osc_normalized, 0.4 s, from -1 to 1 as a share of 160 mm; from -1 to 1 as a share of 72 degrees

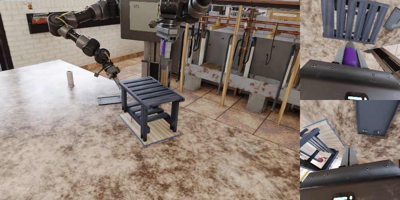R 381 -56 101, 11 61 -79, -67 -54 -51, 2. L 498 236 360, 3 -2 -100, -71 -71 0, 33. Base. Camera 1478 518 624, -85 -30 -44, -35 94 3

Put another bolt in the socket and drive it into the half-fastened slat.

[-0.032, 0.039, 0.123, 0.096, -0.312, 0.293, 1.00, -0.003, -0.001, -0.001, 0.000, 0.000, 0.000, 1.00, 0.000, 0.000, 0.000]
